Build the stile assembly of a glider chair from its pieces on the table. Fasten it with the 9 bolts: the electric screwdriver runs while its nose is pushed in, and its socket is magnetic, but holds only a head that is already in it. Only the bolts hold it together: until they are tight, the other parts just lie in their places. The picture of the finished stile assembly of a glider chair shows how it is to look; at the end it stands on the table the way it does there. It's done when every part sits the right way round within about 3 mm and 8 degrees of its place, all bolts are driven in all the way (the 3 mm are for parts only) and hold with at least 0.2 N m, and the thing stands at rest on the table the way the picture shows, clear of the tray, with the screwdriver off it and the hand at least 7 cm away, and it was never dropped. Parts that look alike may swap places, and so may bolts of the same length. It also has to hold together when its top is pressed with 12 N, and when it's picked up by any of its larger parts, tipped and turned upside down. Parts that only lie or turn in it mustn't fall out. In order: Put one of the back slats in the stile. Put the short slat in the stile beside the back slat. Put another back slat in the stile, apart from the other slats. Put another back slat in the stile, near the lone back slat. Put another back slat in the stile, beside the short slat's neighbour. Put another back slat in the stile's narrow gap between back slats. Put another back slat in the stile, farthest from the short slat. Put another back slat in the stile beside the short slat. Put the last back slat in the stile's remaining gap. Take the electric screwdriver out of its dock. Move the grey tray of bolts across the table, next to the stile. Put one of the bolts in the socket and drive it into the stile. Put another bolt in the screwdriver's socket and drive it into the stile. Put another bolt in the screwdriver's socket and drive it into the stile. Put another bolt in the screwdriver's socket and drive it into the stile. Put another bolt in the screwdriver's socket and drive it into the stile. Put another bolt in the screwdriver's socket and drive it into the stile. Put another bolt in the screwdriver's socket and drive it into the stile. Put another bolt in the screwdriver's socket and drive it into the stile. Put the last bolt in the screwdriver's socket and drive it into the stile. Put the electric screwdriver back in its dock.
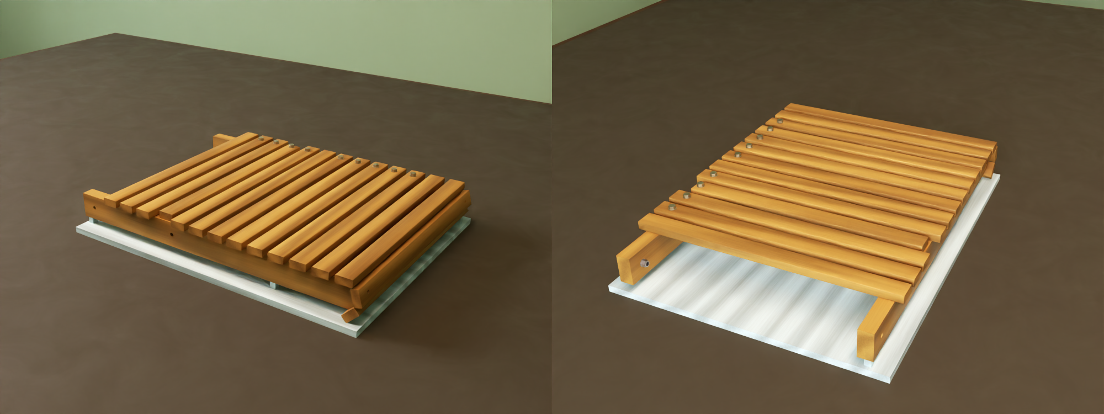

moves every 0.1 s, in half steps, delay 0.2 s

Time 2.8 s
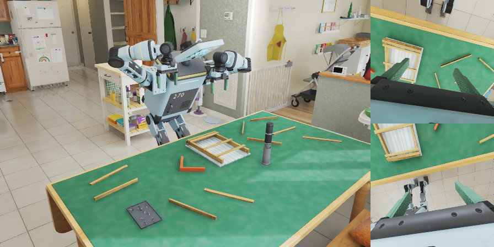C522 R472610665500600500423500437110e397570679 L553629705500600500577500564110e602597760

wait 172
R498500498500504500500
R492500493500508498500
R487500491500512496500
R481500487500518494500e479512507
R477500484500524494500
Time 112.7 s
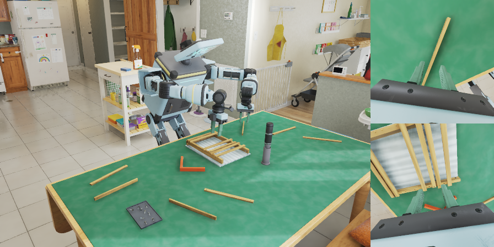C522 R541668622494600495559500419044e472612652 L600691722498600501401498515037e620624796

L502516502500500500503
hold
L500502500
L500500500500500500495
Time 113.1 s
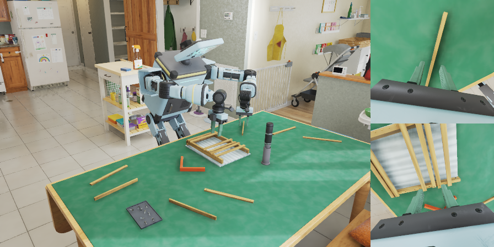C522 R541668622493600495559500419044e472612652 L600696722500600500402500522038e620626795

hold
hold
hold
hold
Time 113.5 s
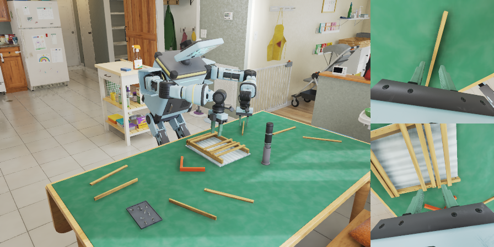C522 R541668622494600495559500419044e472612652 L600696722500600500402500522035e620626795

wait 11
L500504498
L498510498e498498496
L498518500
L500522502
L502522502
L502514500
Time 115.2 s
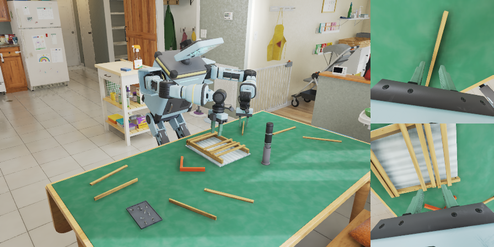C522 R541668622494600495559500419044e473611652 L600698722500600500402500522035e620626795

L500508500
hold
hold
L500500500500500500464
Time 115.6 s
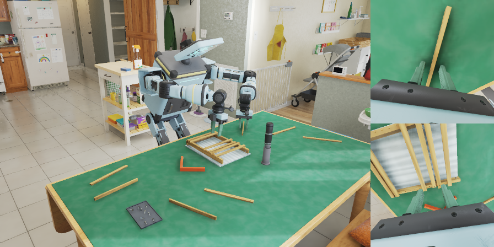C522 R541668622493600495559500419044e473611652 L600702722500600500402500522035e619628794

hold
hold
hold
hold
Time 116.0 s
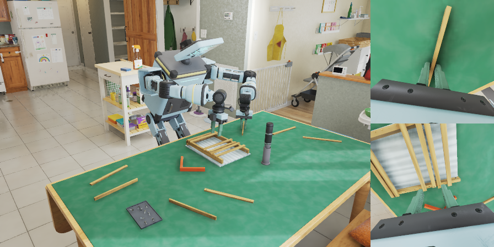C522 R541668622494600495559500419044e473611652 L600702722500600500402500522007e619628794

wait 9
R500500502500500500503 L500498500
R499496508502496496500 L500490500
R499492516507490492492 L500480500
R498488530511484485500 L500466500
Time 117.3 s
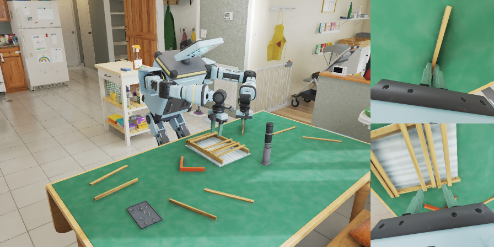C522 R541668622493600495559500419047e472611652 L600702722500600500402500522006e619628794

R497486546516476479494 L498454500500504502500
R496480558520470471500 L488444497500516504500
R497476566523464466494 L474440494501530508500
R495472570521460459500 L459446489501548514500
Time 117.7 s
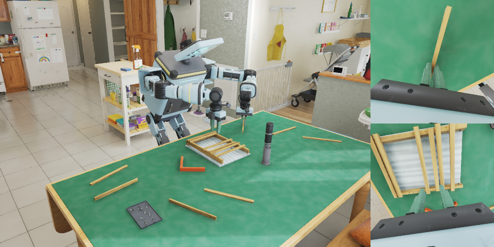C522 R541665630506600505571499429035e461612648 L600693722499600500403499525006e620624796

R493472574519460457495 L447452482501564520500e496482474
R491470574517462455500 L437454479498576524500
R492470576515464453495 L433452479494582526500
R494468576514464451500 L433452479490584527500
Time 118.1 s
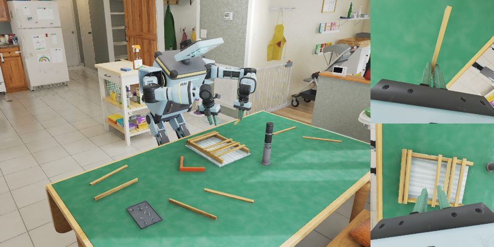C522 R540660643528594522584487448024e449616646 L592683720490600502417491554006e620621792

R494468576512466449494 L433454479486582529500
R495468574508470446500 L431452481482580529500
R493470574506472446497 L429450481478582530500e487500463
R497472570506474448500 L429450479476580530500
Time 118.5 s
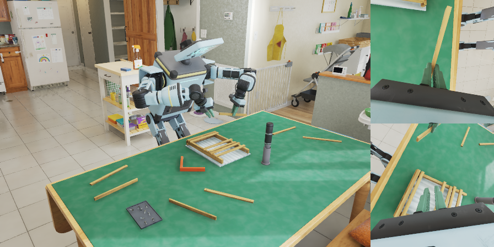C522 R538652662553573542585455471013e431626646 L576671715471595506474486595006e617621783

R501478564503480454500 L431450477474578532500
R508488557503486464500 L433454477470576532500
R516496551502490472500 L435454479465574534500
R527506542501494484500 L441458482466566532500
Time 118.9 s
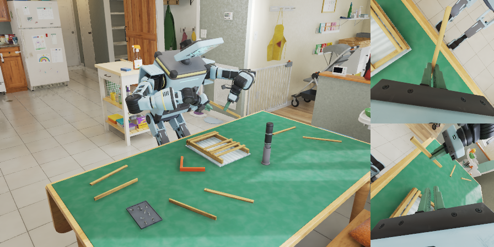C522 R537647675566553553570431482009e425632648 L562662711457590510527502596006e614622776

R533514537501496492503 L449464484470556528500
R536520533500498498503 L463474487476540520500
R534524529500500500496 L477482492485524513500
R530520524 L490492495494512506500
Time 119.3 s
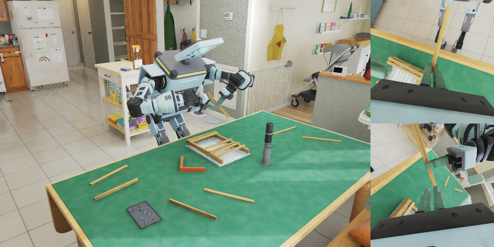C522 R543649685570542558560421485012e430638649 L548652706442580515567536565006e609627766

R523516520 L496498498498504502500e500494498
R517510513
R510506507
R504502504
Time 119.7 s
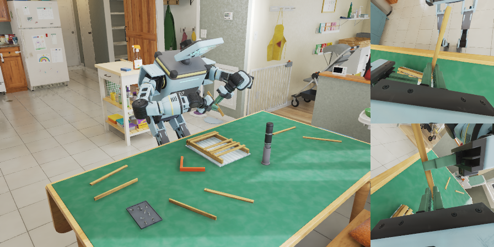C522 R549653690570542557560422485006e435640649 L546650705440579515570542558006e609626765

hold
hold
hold
hold
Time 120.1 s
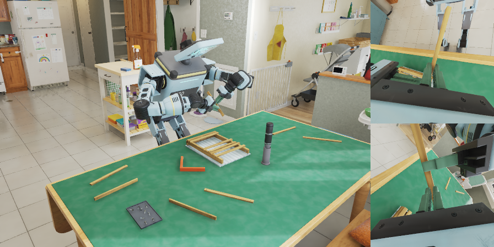C522 R550653691570543557560422485006e436640649 L546650705440579515570542558006e609626765

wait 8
R502502500
R504502500
R504504502
R504502502
R504502504
R504502504
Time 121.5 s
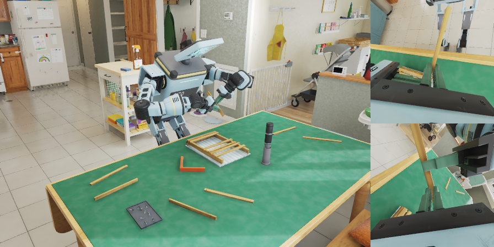C522 R551654691570543557560422485006e436640649 L546650705440579515570542558006e609626765

R504504504
R504502504
R504502502
R504502502
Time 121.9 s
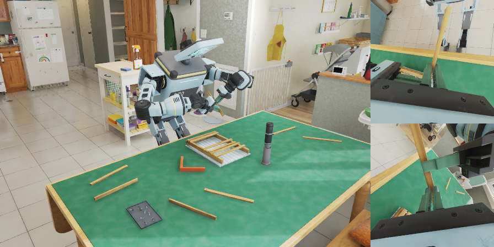C522 R551654692570543557560422485006e437640649 L546650705440579515570542558006e609626765

hold
R502502500
R502502500
R502502502
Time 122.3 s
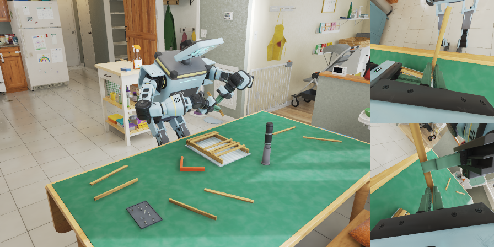C522 R552655692570543557560422485006e438641649 L546650705440579515570542558006e609626765

R502500502
R502500502
R504502502
hold
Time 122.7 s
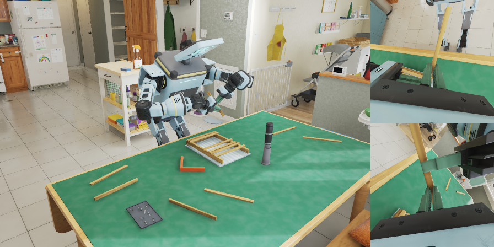C522 R552655693570543557560422485006e438641649 L546650705440579515570542558006e609626765

R498500500
hold
R500500500
hold
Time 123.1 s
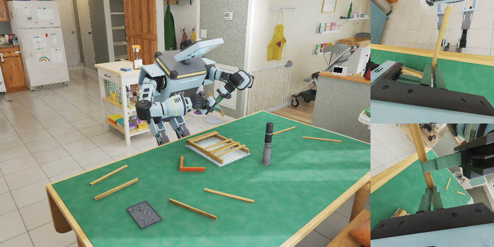C522 R552655693570543557560422485006e438641649 L546650705440579515570542558006e609626765

hold
L500500500
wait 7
R500500500
hold
R498498498500500500519
hold
R500500500
hold
hold
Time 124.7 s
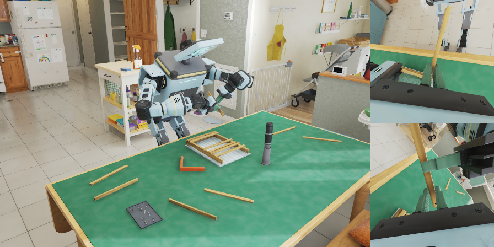C522 R552655692570543557560422485023e438641649 L546650705440579515570542558006e609626765

R502502502
hold
R502502502
R502502502
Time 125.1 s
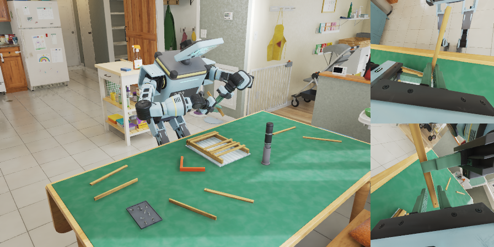C522 R553655693570543557560422485025e438641649 L546650705440579515570542558006e609626765

hold
hold
hold
hold
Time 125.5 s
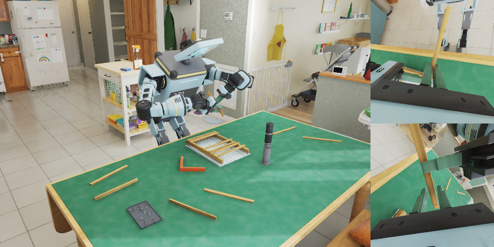C522 R553655693570543557560422485025e439641649 L546650705440579515570542558006e609626765

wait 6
R500500500500500500475
hold
hold
hold
hold
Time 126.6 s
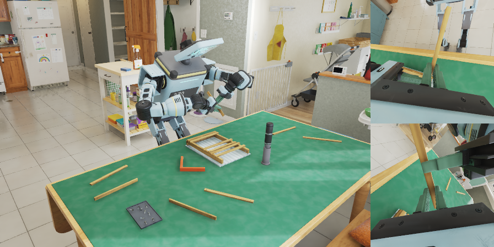C522 R553655693570543557560422485015e439641649 L546650705440579515570542558006e609626765

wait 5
L500500500500500500530
hold
hold
hold
hold
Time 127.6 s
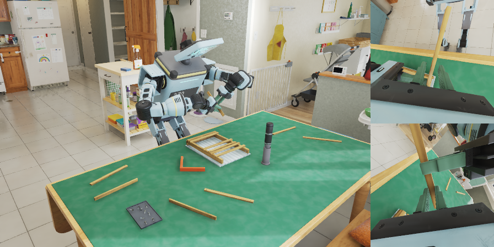C522 R553655693570543557560422485015e439641649 L546650705440579515570542558036e609626765

L504494500
L510486499
R498500500 L520474495
R496498498 L531466494500498500504
R489496487500502504500 L542464501500494496500
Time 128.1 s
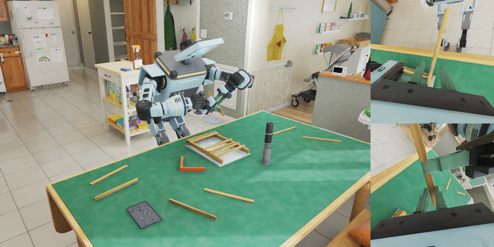C522 R553655693570543557560422485015e439641649 L547649705440579515570542558036e609626766

R482494477501504510500 L551468512501490492500
R473500462500508522500 L560480526501484488500
R468510446499514536500 L565492541501476486504
R469522434496520550500 L570500551501472484500e538486585
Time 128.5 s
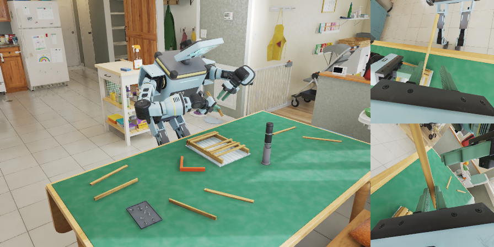C522 R550654690569546556564425483015e435638648 L557641706443581512568539562040e612620771

R471530428496528560500 L572506557499470484504
R471532424493534564500 L574508562499468482500
R474530422491538564500 L572508561499466484503
R474532422488540561500 L570508559499466486500
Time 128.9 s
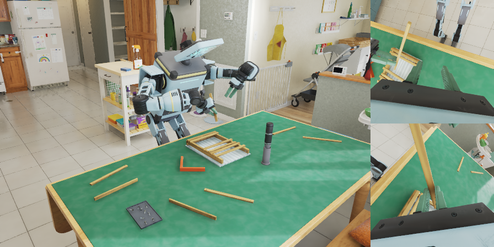C522 R543660675555571544583453471015e437627646 L573641718451587500557532576048e619618791

R472532422484542559500 L572508557497466486504e509492599
R468532421480546557500 L572508557495466486500
R465530423476548552500 L572508559495466488503
R467532427475544546500 L570510557497468490500
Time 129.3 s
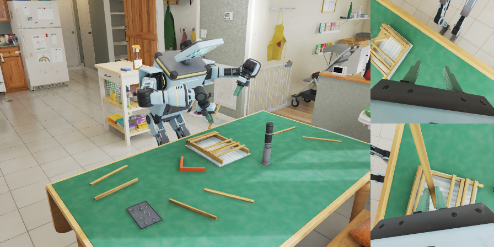C522 R537666658528593523584487447015e446618646 L588643731463592487539528588055e621617812

R473532434475540540500 L564506553497472490500
R480538448478532530500 L549504540497478492500
R486544467482522521500e530500504 L536502529496484494500
R493546483491510511500 L519500515498490498500e492494527
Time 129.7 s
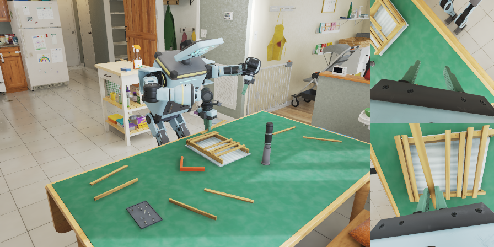C522 R531672644503600503567500426015e452614647 L601645742473594478523528593058e620618826

R499542492e508514501 L508498507498496498505
R500530496 Le500494504
R496528502 L498504500502500500500
L500494498500500500497
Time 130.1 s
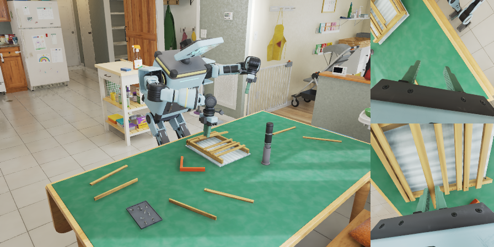C522 R529682639493600495559501420015e457617647 L606645746478594474516530594063e618618833

hold
R502502500
hold
hold
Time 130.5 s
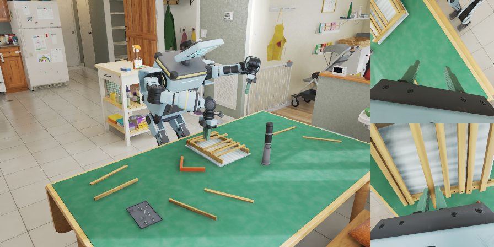C522 R529684639493600495559500420015e457617647 L606645746478594474516529594060e618617833

hold
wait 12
R500504500
R502510498
R504514498500502498500
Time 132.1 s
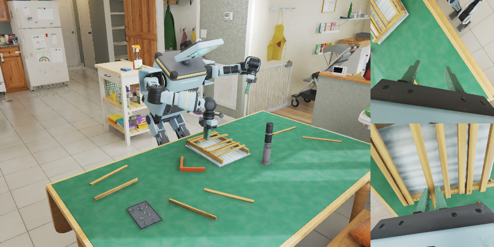C522 R529684639493600495560500420015e457617647 L606645746478594474516529594060e618617833

R504516500
R502512500
R500506500
R498502500
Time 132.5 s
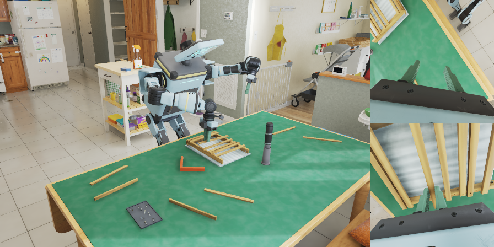C522 R530687639494600495559500419015e457619647 L606645745478594474516529594060e618617833

R498502502
R496502502
R496500504
R496500504
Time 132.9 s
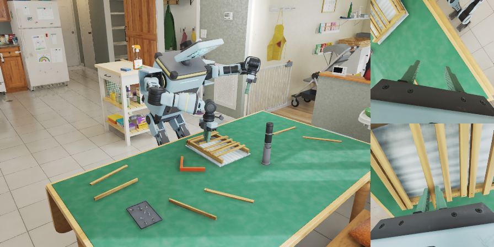C522 R530687640494600495559500419015e457619647 L606645746478594474516529594060e618617833

R498500502
R500502500
R500502498
R500502496
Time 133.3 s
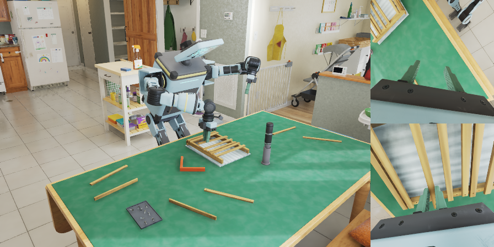C522 R529688640494600495559500419015e456619647 L606645746478594474516529594060e618617833

R500502496
R502502496
R504502496
R502502498
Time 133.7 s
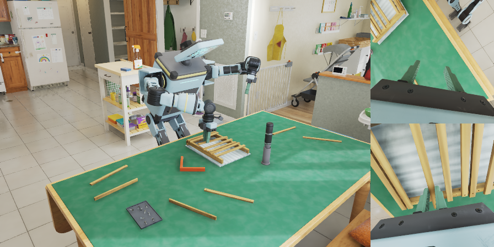C522 R529688639494600495559500419015e457620647 L606645746478594474516529594060e618617833

R498502500
R498502502
R496502502
R496504504
